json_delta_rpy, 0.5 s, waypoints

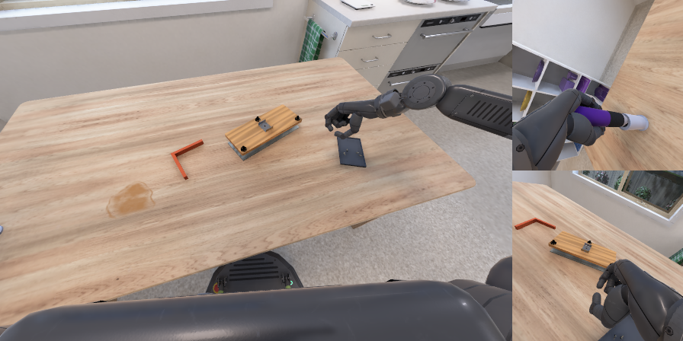R 480 -268 156, -13 28 -95, 87 49 2, 2, tips 17 35 106, 18 59 107, 6 43 74, -10 40 66, -22 39 60. L 256 798 173, -26 0 -97, -18 -98 5, 2, tips 15 -37 123, 24 -61 126, 6 -47 120, -10 -43 56, -22 -42 51. Base. Head -3 53. Camera 107 -2 555, 53 -4 -85, -6 -100 1

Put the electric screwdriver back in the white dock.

{"right": {"position": {"x": 0.3, "y": -0.2, "z": -0.2}, "rotation": {"roll": 0.0, "pitch": 0.1, "yaw": -0.1}, "grip": 0.01, "thumb": {"thumb_x": 0.1, "thumb_y": 0.0, "thumb_z": 0.0}, "index": {"index_x": -0.1, "index_y": 0.2, "index_z": 0.0}, "middle": {"middle_x": -0.1, "middle_y": 0.0, "middle_z": 0.1}, "ring": {"ring_x": 0.0, "ring_y": -0.1, "ring_z": -0.7}, "little": {"little_x": 0.1, "little_y": 0.0, "little_z": -0.4}}, "left": {"position": {"x": 0.8, "y": -1.3, "z": 4.6}, "rotation": {"roll": -0.7, "pitch": -0.7, "yaw": -0.1}, "grip": 0.00, "thumb": {"thumb_x": 6.0, "thumb_y": -18.0, "thumb_z": -6.0}, "index": {"index_x": -4.0, "index_y": 20.3, "index_z": -8.3}, "middle": {"middle_x": 0.0, "middle_y": -0.1, "middle_z": -0.9}, "ring": {"ring_x": 0.1, "ring_y": 0.2, "ring_z": 0.0}, "little": {"little_x": 0.4, "little_y": 0.0, "little_z": 0.1}}, "base": {"forward": 0.0, "left": -0.1, "turn_left": 0.0}}
